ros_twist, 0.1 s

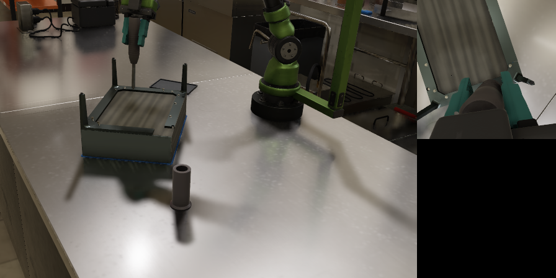R 433 -160 233, 32 31 -89, 71 -71 1, 37. Camera 977 1098 604, -49 -75 -44, -85 52 5

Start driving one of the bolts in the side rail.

twist: {linear: {x: 0.009, y: -0.004, z: 0.071}, angular: {x: 0.00, y: 0.00, z: 0.00}}
gripper: {position: 0.026}
